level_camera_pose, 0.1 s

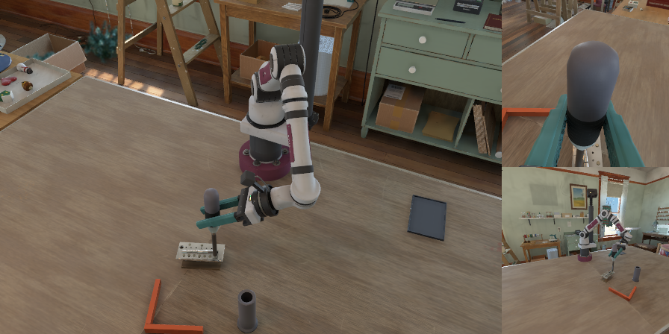R -112 766 687, -90 43 11, 12 1 99, 34. Camera 1718, -1 67 75, 100 1 0
R472691422410543511512501599034

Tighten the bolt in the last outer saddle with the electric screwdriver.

R472692422410543511512501599000
